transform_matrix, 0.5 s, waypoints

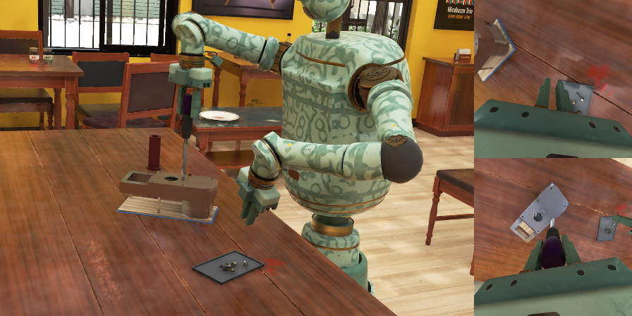R 458 -70 1062, 1 0 -100, -50 87 -1, 35. L 381 184 858, 0 -41 -91, -20 89 -40, 13. Base. Camera 1017 1432 1423, -41 -87 -29, -91 41 8
right matrix: -0.867 -0.499 0.013 0.458 -0.499 0.867 0.001 -0.070 -0.012 -0.006 -1.000 1.062; gripper: 0.035
left matrix: -0.979 -0.202 0.000 0.381 -0.184 0.893 -0.411 0.184 0.083 -0.403 -0.912 0.858; gripper: 0.013
base: 0.000 0.000 0.000

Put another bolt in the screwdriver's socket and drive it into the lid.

right matrix: -0.866 -0.500 0.014 0.457 -0.500 0.866 0.001 -0.070 -0.012 -0.006 -1.000 1.063; gripper: 0.025
left matrix: -0.750 -0.661 0.043 0.396 -0.661 0.744 -0.096 0.220 0.032 -0.101 -0.994 0.839
